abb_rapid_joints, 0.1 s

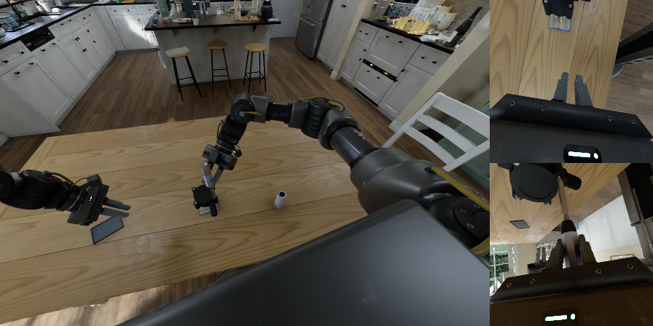R joints 75 22 -81 88 -67 31 32, 452 -12 1000, -46 63 -63, -80 -60 -1, 28. L joints 84 58 -95 110 -61 15 -135, 457 272 969, -8 -49 -87, -99 15 0, 14. Torso joints 799. Base. Camera 122 -26 1489, 59 -22 -78, -35 -94 0
T_ROB_R: MoveAbsJ [75.2,22.4,-81.4,87.8,-66.7,31.3,32.1], vmax, fine, tool0;
T_ROB_R: g_MoveTo 27.5;
T_ROB_L: MoveAbsJ [84.2,57.5,-94.7,109.5,-61.4,15.3,-135.3], vmax, fine, tool0;
T_ROB_L: g_MoveTo 14.2;
Set_torso [799.0];
Set_base [0.0,0.0,0.0];

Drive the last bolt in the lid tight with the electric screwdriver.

T_ROB_R: MoveAbsJ [74.8,22.3,-81.8,87.3,-66.5,31.1,31.4], vmax, fine, tool0;
T_ROB_R: g_MoveTo 0.0;
T_ROB_L: MoveAbsJ [84.2,57.5,-94.7,109.4,-61.4,15.4,-135.3], vmax, fine, tool0;
